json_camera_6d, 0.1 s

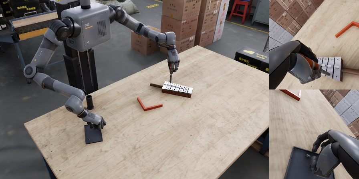R -218 229 1330, 3 80 60, 99 3 -9, 3, tips 17 33 107, 25 60 109, 6 44 75, -13 40 66. L 259 -143 1593, 1 79 61, -32 -58 75, 21, tips 17 -27 123, 25 -63 124, 6 -65 124, -14 -43 56. Base. Camera 991, -1 -81 -59
{"right": {"position": [-0.218, 0.229, 1.330], "rotation": [0.095, -0.601, 0.794, 0.995, 0.033, -0.095], "gripper": 0.003, "thumb": [0.017, 0.033, 0.107], "index": [0.025, 0.060, 0.109], "middle": [0.006, 0.044, 0.075], "ring": [-0.013, 0.040, 0.066]}, "left": {"position": [0.259, -0.143, 1.593], "rotation": [-0.947, 0.200, -0.250, -0.321, -0.580, 0.749], "gripper": 0.021, "thumb": [0.017, -0.027, 0.123], "index": [0.025, -0.063, 0.124], "middle": [0.006, -0.065, 0.124], "ring": [-0.014, -0.043, 0.056]}, "base": [0.000, 0.000, 0.000]}

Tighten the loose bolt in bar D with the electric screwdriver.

{"right": {"position": [-0.218, 0.229, 1.330], "rotation": [0.096, -0.601, 0.794, 0.995, 0.033, -0.095], "gripper": 0.003, "thumb": [0.018, 0.033, 0.108], "index": [0.025, 0.059, 0.109], "middle": [0.006, 0.043, 0.075], "ring": [-0.013, 0.040, 0.066]}, "left": {"position": [0.259, -0.141, 1.594], "rotation": [-0.947, 0.202, -0.250, -0.321, -0.579, 0.750], "gripper": 0.006, "thumb": [0.020, -0.059, 0.111], "index": [0.025, -0.052, 0.120], "middle": [0.005, -0.048, 0.117], "ring": [-0.013, -0.042, 0.056]}, "base": [0.000, 0.000, 0.000]}
